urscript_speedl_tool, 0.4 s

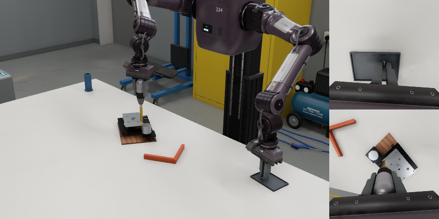R -106 641 1647, 0 100 -1, -89 0 45, 35. L 355 827 1291, 0 100 0, -50 0 87, 8. Base. Camera 842, 0 40 92, 100 1 0

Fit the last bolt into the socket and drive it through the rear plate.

speedl(in_tool([0.001, -0.002, -0.071, 0.00, 0.00, 0.00]), a=5) # right
rq_move(255) # right
speedl(in_tool([0.000, 0.000, 0.000, 0.00, 0.00, 0.00]), a=5) # left
rq_move(234) # left
set_base([0.000, 0.000, 0.000])
